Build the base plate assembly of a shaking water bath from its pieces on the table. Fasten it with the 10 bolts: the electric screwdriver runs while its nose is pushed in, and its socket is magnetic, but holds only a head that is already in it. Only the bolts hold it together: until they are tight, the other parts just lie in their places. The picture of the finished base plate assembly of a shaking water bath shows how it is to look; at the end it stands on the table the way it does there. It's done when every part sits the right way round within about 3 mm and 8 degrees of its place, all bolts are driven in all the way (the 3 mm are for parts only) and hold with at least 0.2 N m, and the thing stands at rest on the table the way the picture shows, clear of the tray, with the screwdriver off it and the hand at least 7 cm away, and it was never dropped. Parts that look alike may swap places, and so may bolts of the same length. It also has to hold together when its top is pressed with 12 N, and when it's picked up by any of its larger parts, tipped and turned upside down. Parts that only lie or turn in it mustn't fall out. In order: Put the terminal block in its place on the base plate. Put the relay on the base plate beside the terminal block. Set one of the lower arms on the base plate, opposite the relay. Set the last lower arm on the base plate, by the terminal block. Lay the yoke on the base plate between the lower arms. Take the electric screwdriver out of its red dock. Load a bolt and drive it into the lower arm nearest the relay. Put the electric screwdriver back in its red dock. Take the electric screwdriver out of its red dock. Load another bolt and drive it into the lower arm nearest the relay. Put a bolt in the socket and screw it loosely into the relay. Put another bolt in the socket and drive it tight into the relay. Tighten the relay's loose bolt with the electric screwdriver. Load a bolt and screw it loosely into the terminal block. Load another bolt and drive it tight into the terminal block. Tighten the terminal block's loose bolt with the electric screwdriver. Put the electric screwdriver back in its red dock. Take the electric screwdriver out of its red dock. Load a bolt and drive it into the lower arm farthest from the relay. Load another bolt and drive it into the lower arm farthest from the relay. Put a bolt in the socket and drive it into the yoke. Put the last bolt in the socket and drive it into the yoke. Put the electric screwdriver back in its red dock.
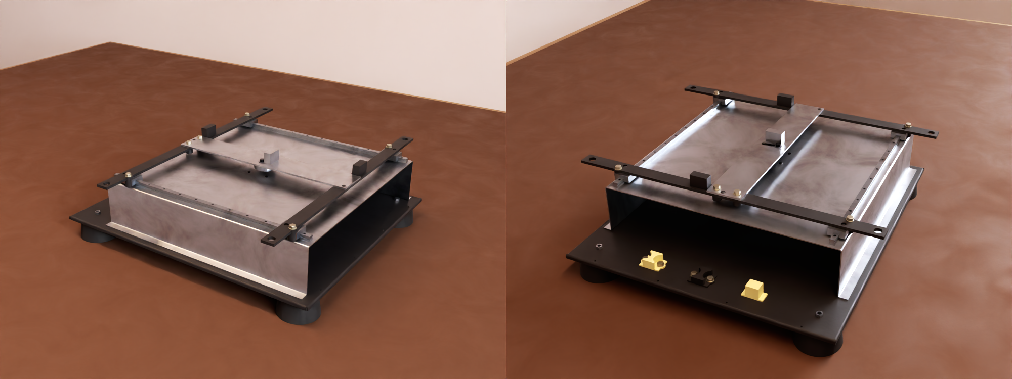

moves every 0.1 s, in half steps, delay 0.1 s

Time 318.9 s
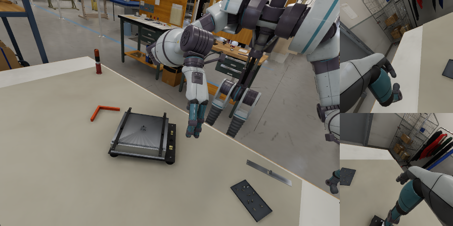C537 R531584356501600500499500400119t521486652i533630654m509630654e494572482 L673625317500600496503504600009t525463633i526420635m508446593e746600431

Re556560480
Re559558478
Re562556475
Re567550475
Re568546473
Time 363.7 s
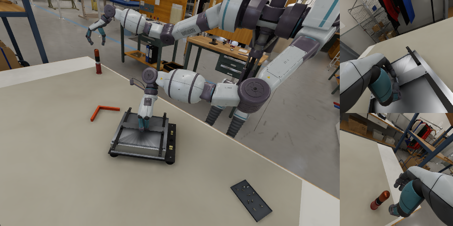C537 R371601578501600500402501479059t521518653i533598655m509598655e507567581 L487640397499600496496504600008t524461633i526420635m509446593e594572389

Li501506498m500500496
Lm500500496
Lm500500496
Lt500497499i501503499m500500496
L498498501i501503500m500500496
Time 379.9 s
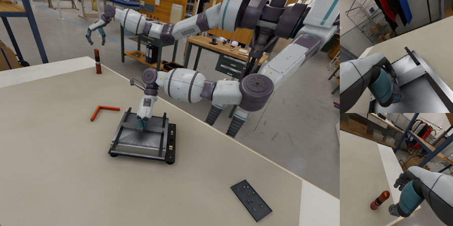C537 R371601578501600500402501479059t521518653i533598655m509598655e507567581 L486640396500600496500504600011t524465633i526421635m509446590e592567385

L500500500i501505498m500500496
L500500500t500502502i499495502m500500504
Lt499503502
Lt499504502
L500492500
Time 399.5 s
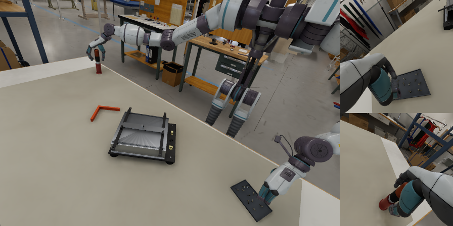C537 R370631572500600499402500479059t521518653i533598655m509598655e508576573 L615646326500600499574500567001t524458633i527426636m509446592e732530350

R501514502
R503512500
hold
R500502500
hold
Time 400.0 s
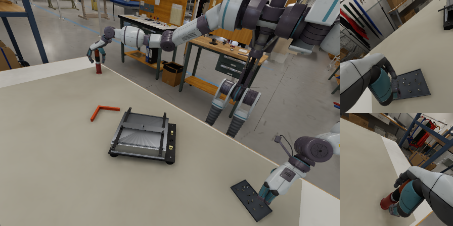C537 R370635572500600500402500479059t521518653i533598655m509598655e508577572 L615646326500600499574500567001t524458633i527426636m509446592e732530350

hold
hold
hold
R500504500
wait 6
R500502500
R501504502
R501506502
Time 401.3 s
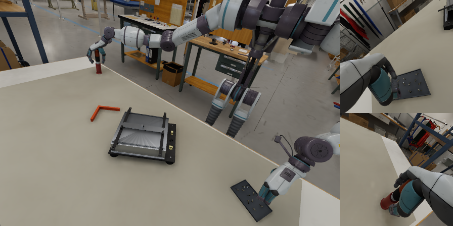C537 R370636572500600500402500479059t521518653i533598655m509598655e508577572 L615646326500600499574500567001t524458633i527426636m509446592e732530350

R500504500
hold
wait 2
Rt500502500i500499500m500499500
Rt500506500i500495500m500495500
hold
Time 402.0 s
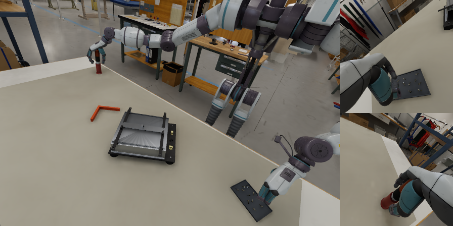C537 R370636572500600500402500479058t521519653i533597655m509597655e508577572 L615646326500600499574500567001t524458633i527426636m509446592e732530350

Rt500505500i500494500m500495500
Rt500503500i500494500m500495500
Rt500503500i500494500m500495500
Rt500503500i501494500m500495500
Rt500503500i501494500m500495500
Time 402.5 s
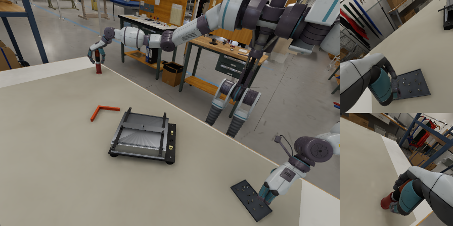C537 R370636572500600500402500479043t522525653i533588655m509589654e508577572 L615646326500600499574500567001t524458633i527426636m509446592e732530350

Rt500504500i500494500m500495500
Rt500504500i500493500m500495500
Rt500504500i500493500m500495500
Rt500504500i500493499m500495500
Rt500504500i500493499m500495500
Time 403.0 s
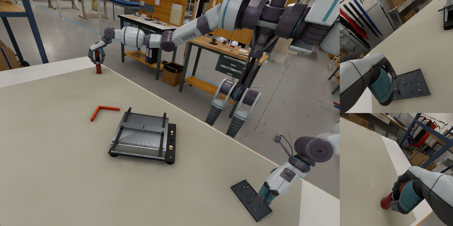C537 R370636572500600500402500479029t522531653i534579655m509581655e508577572 L615646326500600499574500567001t524458633i527426636m509446592e732530350

Rt499504500i500498499m500495500
Rt500506499i499495499m500497499
Rt501516496i498491497m500493496
Rt502525492i497487495m499489494
Ri498487495m499488494
Rt502525493i498486496m499486495
Rm500486495
hold
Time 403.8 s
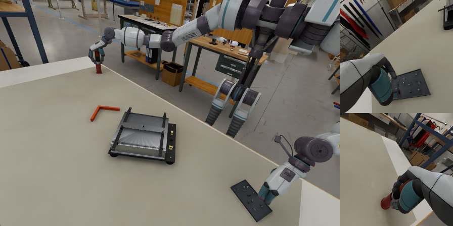C537 R370636572500600499402500479023t522534653i534576654m508579654e508577572 L615646326500600499574500567001t524458633i527426636m509446592e732530350

hold
hold
Rm500487494
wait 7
R502496499
R503488500
R503474500i497486495m500486494 L500500500
R502454499
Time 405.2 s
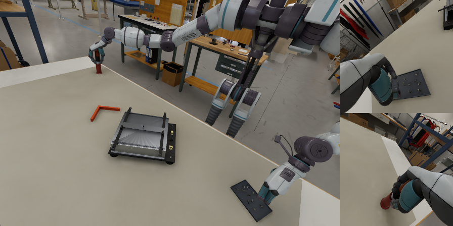C537 R370636572500600500402500479023t522534653i535576655m508579655e508577572 L615646326500600499574500567001t524458633i527426636m509446592e732530350

R502434499t504524493m500489495
R500422500
R498420501
R496424501
R498436501t504525492
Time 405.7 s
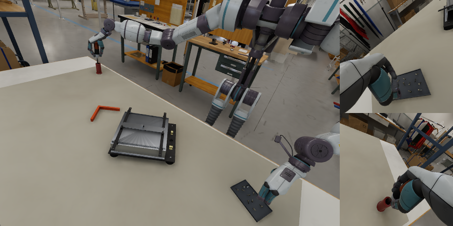C537 R370620572500600500402500479021t521534653i535575655m509576654e508573576 L615645326500600499574500567001t524458633i527426636m509446592e732530350

R500450500
R502468499
Ri497485495
R501496502
Rt505525493
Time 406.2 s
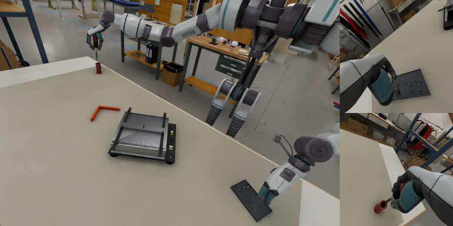C537 R370609572500600500402500479021t521534653i535575655m509576654e507570578 L615646326500600499574500567001t524458633i527426636m509446592e732530350

R500498500
Rt505525492
hold
hold
Rm499491496
hold
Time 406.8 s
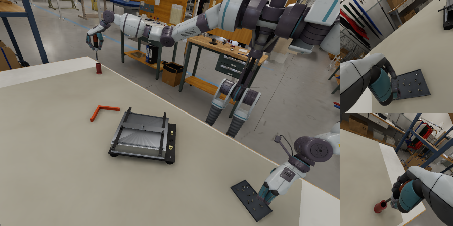C537 R370609572500600500402500479021t522534653i535576655m509576654e507570578 L615646326500600499574500567001t524458633i527426636m509446592e732530350

hold
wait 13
Ri496484494
Rt505525492
hold
hold
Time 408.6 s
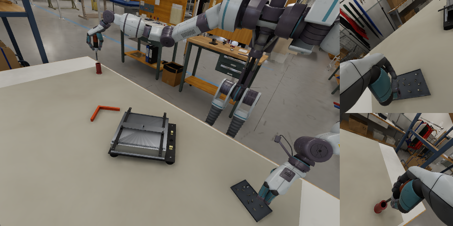C537 R370609572500600500402500479021t522535653i534576655m508576654e507570578 L615646326500600499574500567001t524458633i527426636m509446592e732530350

hold
hold
hold
hold
hold
hold
hold
Rt504525492
hold
hold
hold
hold
hold
hold
hold
hold
Rm500492497
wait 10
Le505510506
Le512518511
Le513522513
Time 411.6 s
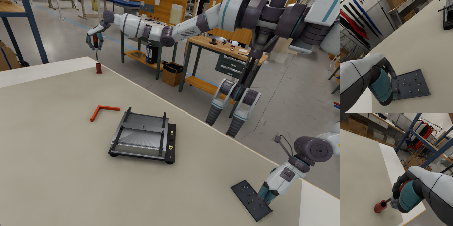C537 R370609572500600500402500479021t522534653i534576655m508576654e507570578 L615645326500600499574500567001t524458633i527426636m509446592e733531351

Le512522511
Le510520512
Le511520514
Le511522514
R501500502502500499500 Le510522512
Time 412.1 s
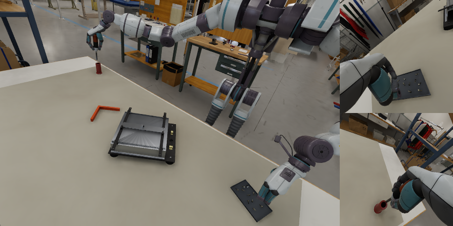C537 R370609572500600499402500479021t522534653i534576655m508576654e507570578 L615645326500600499574500567001t524458633i527426636m509446592e736537354

Le510522512
Rt503525492 Le508520514
R502498499 Le508522514
Le508522514
Rt504525492 Le507524515
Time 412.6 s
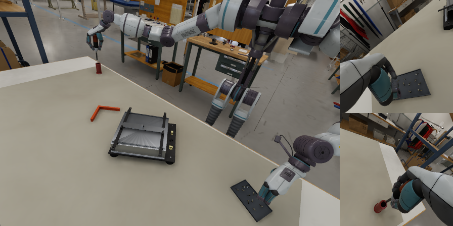C537 R370609572500600500402500479021t521535653i534576655m508576654e507570578 L615645326500600499574500567001t524458633i527426636m509446592e738542358

Le508524517
Le508524517
Le507524515
L502500499500500500500
L500500500
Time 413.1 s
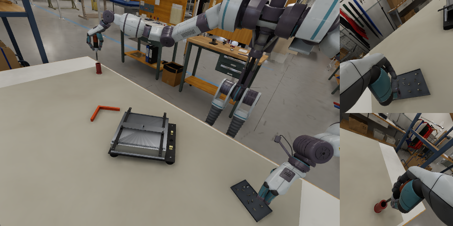C537 R370609572500600500402500479021t521535653i534576655m508576654e507570578 L615646326500600500574500567001t524458633i527426636m509446592e740549362

hold
hold
hold
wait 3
L502500499500504500500
L500500497501510502500
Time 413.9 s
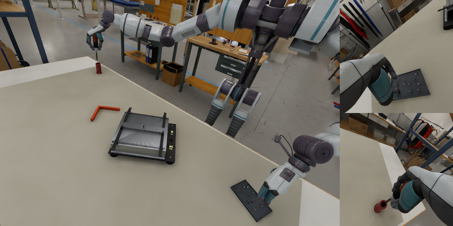C537 R370609572500600500402500479021t521535653i534576655m508576654e507570578 L615646326500600500574500567001t524458633i527426636m509446592e740549362

Rm500493497 L499502496500518503500
L499504496500526503500
L501504494500532503500
L499502493501534504500
L499502493501534504500
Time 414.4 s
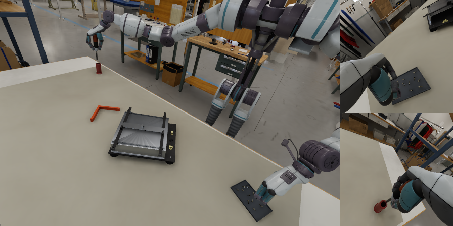C537 R370609572500600500402500479021t521535653i534576655m509576654e507570578 L614646325498600499587502549001t524458633i527426636m509446592e741546361

L498502491501532504500
L498502491501532504500
L499504493501534504500
L499504493500534503500
L499502493500534503500
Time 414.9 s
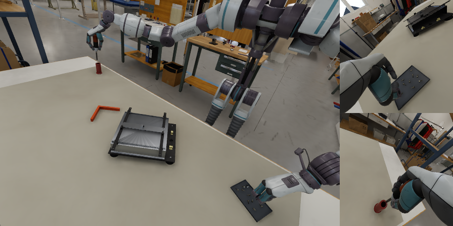C537 R370609572500600500402500479021t521535653i534576655m509576654e507570578 L614647323495600500598505519001t524458633i527426636m509446592e738541357

L498502494501534504500
L497502493501534504500
L497502493500534503500
L497504493500534503500
L497504493500534503500
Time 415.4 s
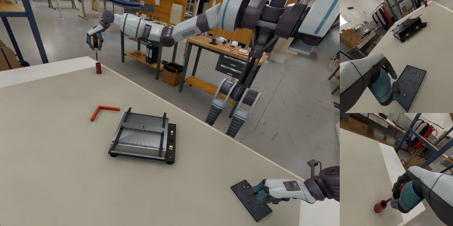C537 R370609572500600500402500479021t521535653i534576655m509576654e507570578 L613648321492600502599508486001t524458633i527426636m509446592e734544355

L498504494500534503500
L498504494501532502500
L498502494501526502500
L496500495501518502500
hold
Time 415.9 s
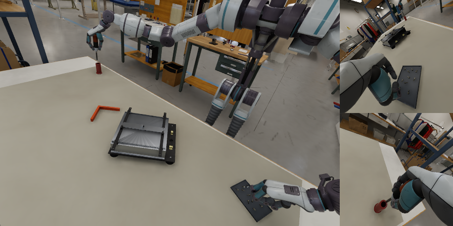C537 R370609572500600500402500479021t521535653i534576655m509576654e507570578 L612648320490599505591511459001t524458633i527426636m509446592e728550354

L500500500500502500500
Rt505525492
hold
Ri497483494
Rt504525492
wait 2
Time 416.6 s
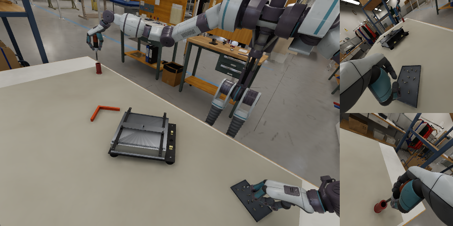C537 R370609572500600500402500479021t522535653i534576655m509576654e507570578 L612648320490599505590511457001t524458633i527426636m509446592e726551354

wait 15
L502500499500498500500
L504500499500490500500
L508500501500480500500e521482504
L511500501500470500500
L511500501500466500500
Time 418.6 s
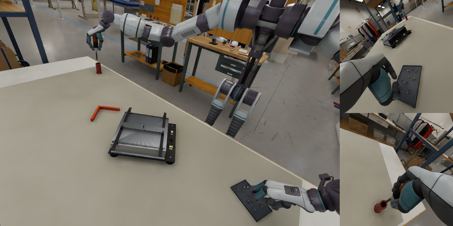C537 R370609572500600500402500479021t522535653i534576655m509576654e507570578 L612648320490599504593511465001t524458633i527426636m509446592e729550354

L511502501500466497500
L511500501500464497500
L510498502500464500500
L513500503500464500500
L511500504500466500500
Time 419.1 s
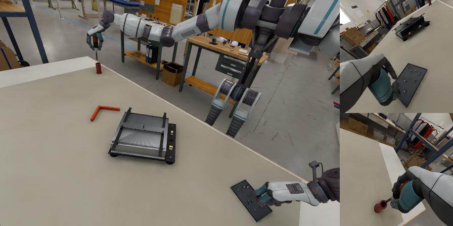C537 R370609572500600500402500479021t522535653i534576655m509576654e507570578 L615648320491600502599509494001t524458633i527426636m509446592e736543356

L511500504499466498500
L509500505499466498500
L510500502500466500500e519506518
L508500501500466500500
L508502501500464500500
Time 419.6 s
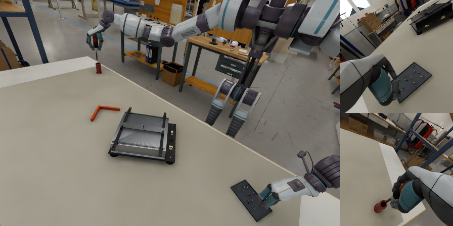C537 R370609572500600500402500479021t522535653i534576655m509576654e507570578 L618648320492600499595508530001t524458633i527426636m509446592e741540359

L510502500500464497500
L510500500500464497500
L508500501499464498500
L511502501499464498500
L511502501499464498500
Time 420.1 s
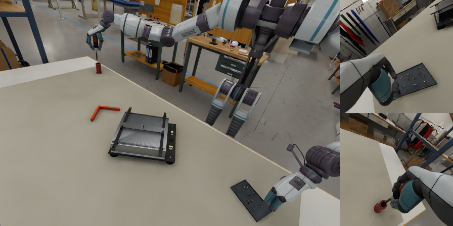C537 R370609572500600500402500479021t522535653i534576655m509576654e507570578 L620648321494600497580507559001t524458633i527426636m509446592e745546364

L510500500499464498500
L510502500500464497500
Rm500494498 L508502501500464497500
L510502502500464497500
L511500501500466497500
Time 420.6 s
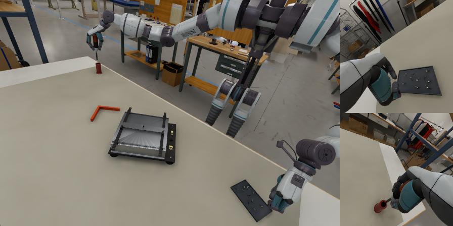C537 R370609572500600500402500479021t522535653i534576655m509576654e507570578 L623649321496600496556506583001t524458633i527426636m509446592e746552368

R500496500 L507500502500472497500
L506502501499480496500
L506502501500490497500
hold
hold
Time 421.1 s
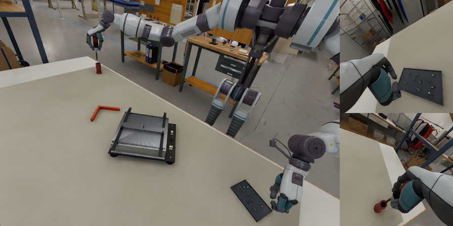C537 R370609572500600500402500479021t522535653i534576655m509576654e507570578 L625648321498600495536505593001t524458633i527426636m509446592e744557369

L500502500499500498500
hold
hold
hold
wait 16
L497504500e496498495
